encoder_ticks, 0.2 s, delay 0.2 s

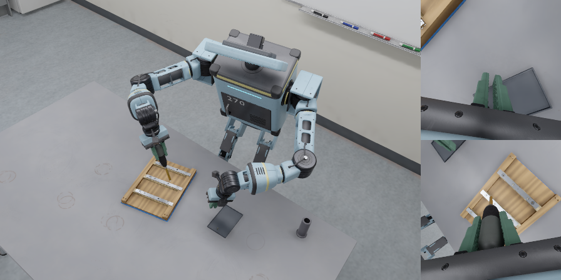R joints 105 38 -66 85 -88 94 -13, 570 -185 991, -1 31 -95, 86 -48 -16, 31. L joints 99 25 -85 77 -93 71 -89, 573 84 823, -1 -29 -96, -66 72 -22, 9. Torso joints 415. Base. Camera 1515 462 2212, -65 -29 -70, -47 88 7
3244,2478,1297,3020,1052,3117,1904,31,3177,2335,1077,2925,990,2859,1037,9,415,0,0,2048

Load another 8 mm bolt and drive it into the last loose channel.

3297,2399,1237,2827,965,3167,2201,0,3221,2235,1021,2687,962,2938,613,10,415,0,0,2048
